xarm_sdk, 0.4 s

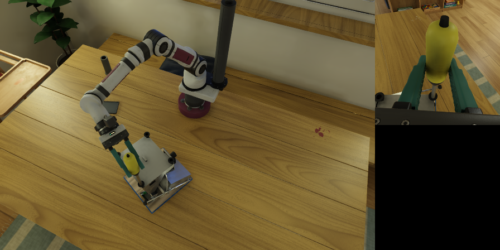R 551 36 345, 42 77 -48, 88 -48 -1, 33. Camera 768 315 1054, -51 -23 -83, -41 91 -1
arm.set_servo_cartesian([551.0, 35.7, 344.6, -179.2, -61.6, 60.8])
arm.set_gripper_position(353)

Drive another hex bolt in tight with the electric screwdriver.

arm.set_servo_cartesian([551.1, 35.9, 341.9, -179.2, -61.6, 60.7])
arm.set_gripper_position(0)
